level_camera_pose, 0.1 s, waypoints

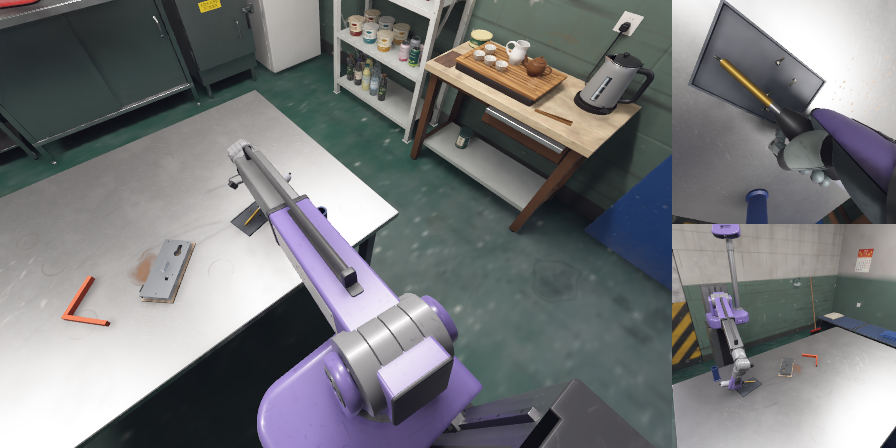R -180 858 665, 69 47 -56, -17 85 50, 0, tips 36 65 102, 19 31 73, 6 29 74, -8 26 69, -20 27 70. Base. Head -38 55. Camera 894, 0 82 57, 100 0 0
R455714416569547444483585550000t500500500i500500500m500500500r500500500l500500500 B500500500 E500500

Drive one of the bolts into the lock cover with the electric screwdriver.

R455714416569547445483584551000t499505497i501499490m499500500r500502482l502500479 B500499500 E501500
